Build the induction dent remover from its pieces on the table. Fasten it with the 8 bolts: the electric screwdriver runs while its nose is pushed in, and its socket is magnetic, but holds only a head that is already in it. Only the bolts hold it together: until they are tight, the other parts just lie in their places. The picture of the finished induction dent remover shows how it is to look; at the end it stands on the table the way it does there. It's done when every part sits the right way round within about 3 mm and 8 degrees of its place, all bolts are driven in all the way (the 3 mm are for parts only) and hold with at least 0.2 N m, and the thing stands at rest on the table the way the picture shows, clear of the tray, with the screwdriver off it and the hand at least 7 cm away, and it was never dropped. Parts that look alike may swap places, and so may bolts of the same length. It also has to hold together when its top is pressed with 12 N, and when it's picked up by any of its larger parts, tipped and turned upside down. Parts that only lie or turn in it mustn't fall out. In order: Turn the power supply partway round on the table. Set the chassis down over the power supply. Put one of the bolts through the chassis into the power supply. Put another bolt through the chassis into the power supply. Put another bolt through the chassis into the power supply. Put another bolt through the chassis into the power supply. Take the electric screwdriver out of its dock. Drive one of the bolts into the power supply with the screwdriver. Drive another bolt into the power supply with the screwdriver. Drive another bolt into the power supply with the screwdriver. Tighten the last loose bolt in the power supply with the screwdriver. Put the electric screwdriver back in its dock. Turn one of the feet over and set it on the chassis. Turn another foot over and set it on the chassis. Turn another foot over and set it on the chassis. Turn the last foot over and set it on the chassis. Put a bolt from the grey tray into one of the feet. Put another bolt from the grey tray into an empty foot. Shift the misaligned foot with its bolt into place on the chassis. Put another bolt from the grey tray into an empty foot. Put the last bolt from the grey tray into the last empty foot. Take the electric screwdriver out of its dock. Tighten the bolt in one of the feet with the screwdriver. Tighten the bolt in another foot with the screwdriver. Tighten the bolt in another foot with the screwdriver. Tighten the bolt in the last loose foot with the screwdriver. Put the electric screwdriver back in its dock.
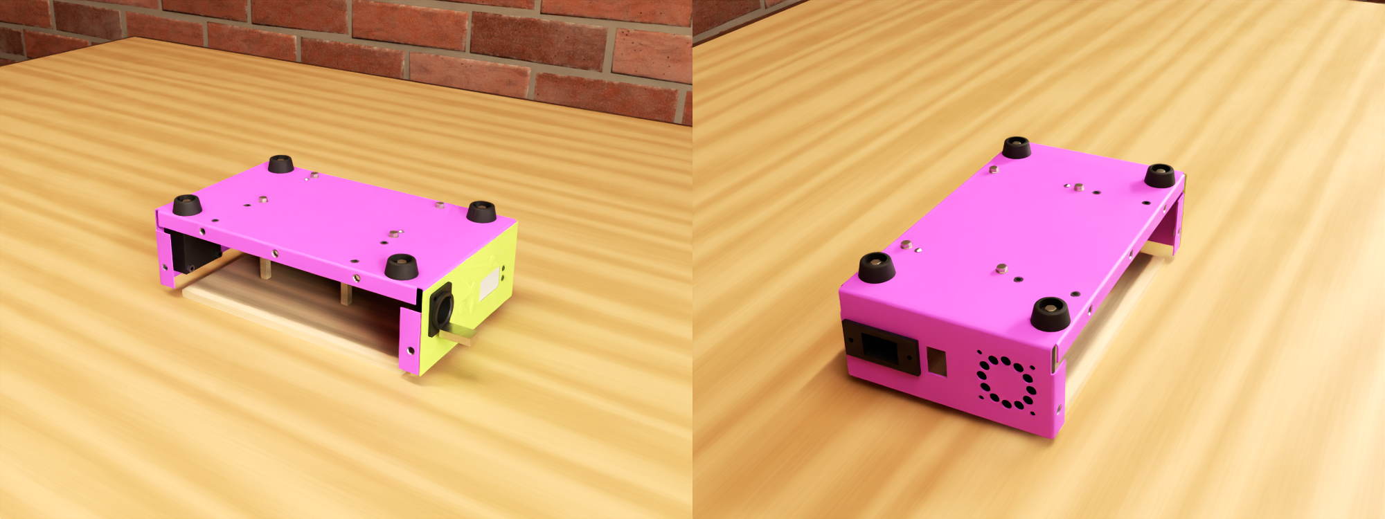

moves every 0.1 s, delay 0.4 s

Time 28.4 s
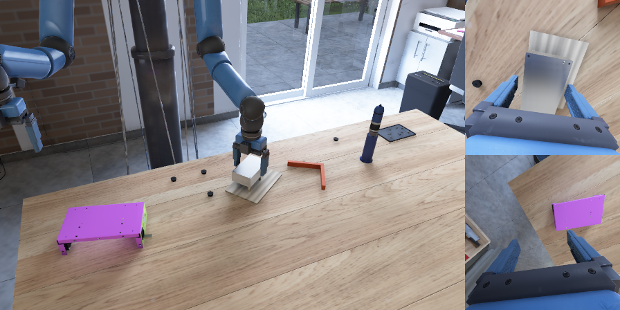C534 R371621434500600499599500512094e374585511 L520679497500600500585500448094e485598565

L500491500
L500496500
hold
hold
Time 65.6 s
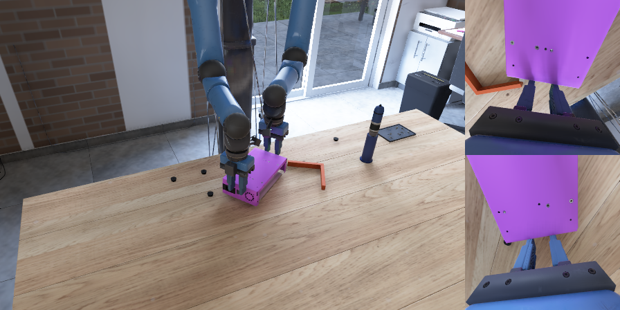C534 R509680467501600500585499447030e487613544 L542680520504600505415501552030e566617593

R497475494 L505477507
R497478496 L503480506
R498486497 L502487503
R499494498 L501495501
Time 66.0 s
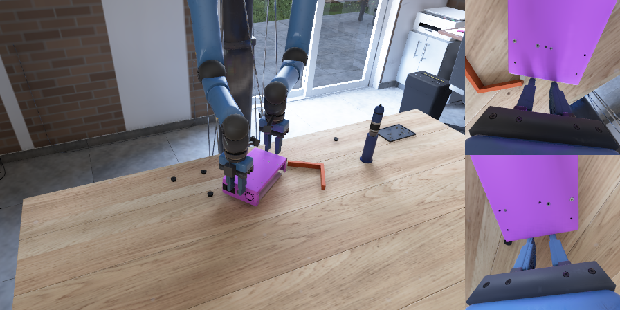C534 R508679466502600502585499447030e487613542 L542676521503600502415501552030e567618595

hold
R500500500
hold
hold
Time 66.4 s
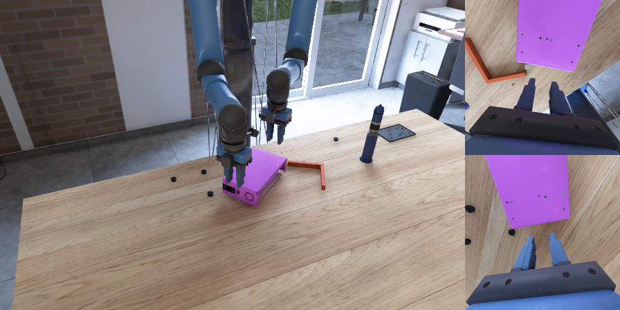C534 R507670464502600502585499447030e487612541 L544668523503600502415502552030e568619597

hold
hold
hold
hold
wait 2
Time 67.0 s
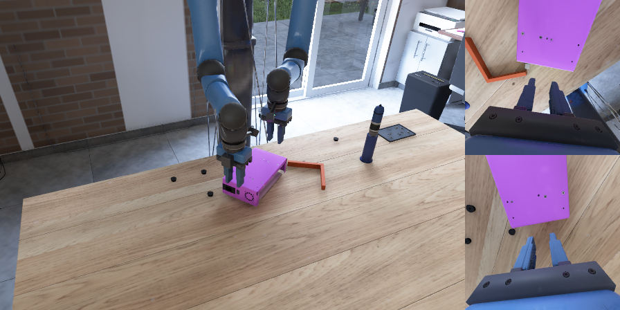C534 R507670464502600503585499447030e487612541 L544668523503600502415501552030e568619597

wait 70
L501500500
L505498500500499500500
L512497501500498501497
L523495501499497501507
L534494501500495501490
L542494501501494501490
L546495501501494502483
L549496502501493502500
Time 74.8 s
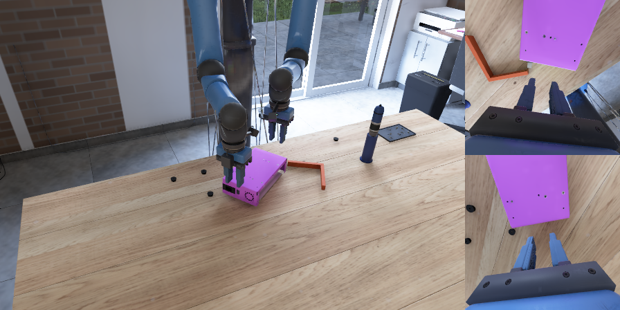C534 R507670464502600503585499447030e487612541 L548667523502600502413501550029e570619599

L550494503501493502500
L549491504499493501500
L548488505496493500500
L547485510494491498500
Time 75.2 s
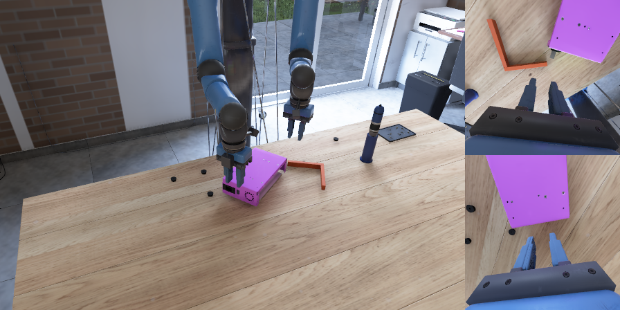C534 R507670464502600503585499447030e487612541 L567664524499600503409498542025e575620601

L547482514493489496500
L546483517494488494500
L546485518496486492500
L546489520498485492500
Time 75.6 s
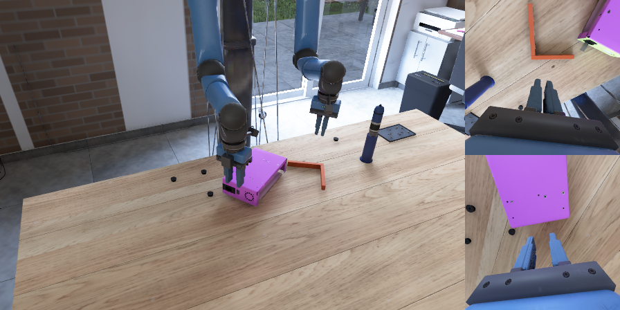C534 R507670464502600503585499447030e487612541 L589660527497600499405497531010e580621605

L545493521500484493500
L545497523502484494500
L545500526503484495500
L544504530504485496500
